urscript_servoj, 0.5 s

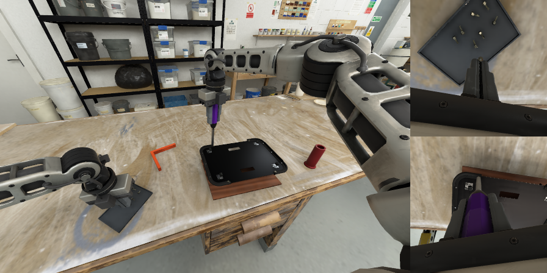R joints 112 27 -119 58 -64 86 10, 576 -232 220, 0 1 -100, 26 -97 -1, 29. L joints 84 40 -99 106 -102 70 60, 440 124 54, 12 -11 -99, -16 -98 9, 2. Torso joints 355. Base. Head -20 35. Camera 123 -30 485, 77 -28 -57, -34 -94 0
servoj([1.9528, 0.4632, -2.0698, 1.0040, -1.1103, 1.4966, 0.1741]) # right
rq_move(189) # right
servoj([1.4614, 0.7019, -1.7313, 1.8554, -1.7883, 1.2270, 1.0413]) # left
rq_move(251) # left
set_torso([0.355])
set_base([0.000, 0.000, 0.0000])
set_head([-0.3505, 0.6120])

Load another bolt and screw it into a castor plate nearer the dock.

servoj([1.9388, 0.4656, -2.0721, 1.0117, -1.1176, 1.4795, 0.1786]) # right
rq_move(254) # right
servoj([1.4457, 0.6806, -1.7103, 1.9385, -1.8794, 1.1007, 0.8500]) # left
rq_move(254) # left
set_base([0.000, 0.000, -0.0002])
set_head([-0.3491, 0.6119])
